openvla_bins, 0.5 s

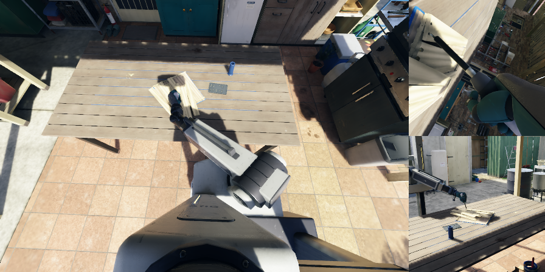R -159 -276 894, 45 -70 56, -88 -46 13, 0, tips 36 65 102, 19 32 74, 5 28 74, -8 26 69, -20 27 70. Base. Camera 884, 0 -36 -93

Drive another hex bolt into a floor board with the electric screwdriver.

128 128 128 128 128 128 0 128 128 128 128 128 128 128 128 128 128 128 128 128 128 128 128 128 128
